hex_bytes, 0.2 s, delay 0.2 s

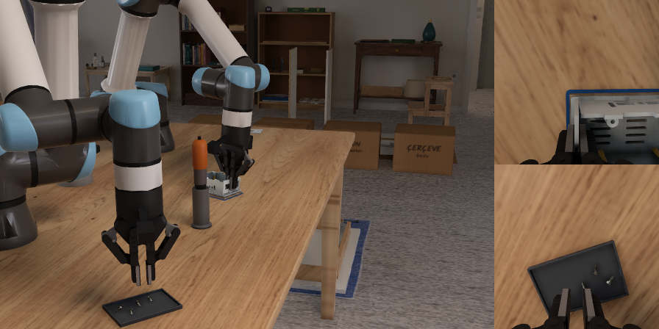R -175 448 963, 0 100 1, -97 0 -26, 12. L -42 480 1579, -9 100 -3, -76 -5 64, 2. Camera 524, 0 27 96, 100 0 0

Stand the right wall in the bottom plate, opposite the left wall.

800800800800800800DD27D0803802800800800FFF
